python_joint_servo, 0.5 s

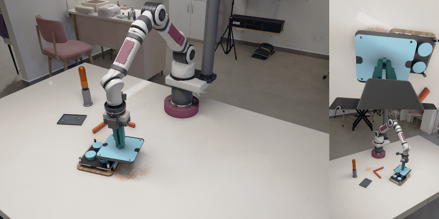R joints 0 41 91 -14 57 -34, 445 0 846, -1 1 -100, 32 -95 -1, 7. Camera 973 529 1455, -71 -46 -53, -54 84 0
arm.servo_j([0.004, 0.723, 1.586, -0.252, 0.990, -0.596])
arm.gripper.move(0.007)

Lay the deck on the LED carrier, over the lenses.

arm.servo_j([0.146, 0.840, 1.393, -0.290, 1.074, -0.737])
arm.gripper.move(0.000)
